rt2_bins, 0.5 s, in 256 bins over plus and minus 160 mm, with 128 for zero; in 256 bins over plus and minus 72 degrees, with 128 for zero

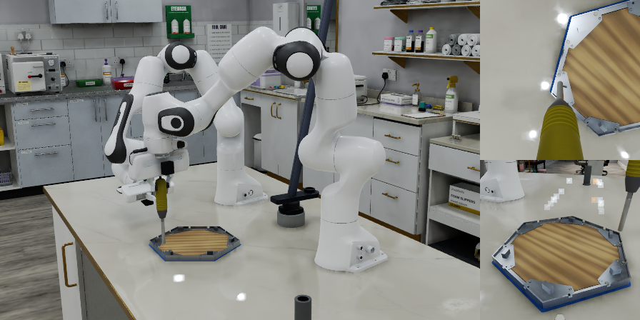R 429 -212 105, -21 94 -26, 98 22 0, 2. L 507 54 231, 0 -1 -100, -97 -26 0, 34. Camera 1062 1658 707, -45 -86 -23, -89 46 -2

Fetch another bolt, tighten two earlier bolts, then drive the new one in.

0 128 128 128 128 128 128 254 132 122 127 129 128 129 169
